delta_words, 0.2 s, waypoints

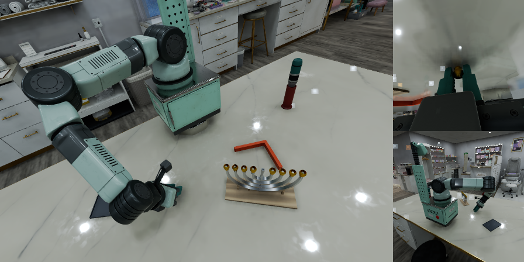R -156 550 304, 22 81 54, -93 0 37, 17. Camera 1330, -10 68 72, 99 15 0

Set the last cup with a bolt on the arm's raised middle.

R up 7 close 3
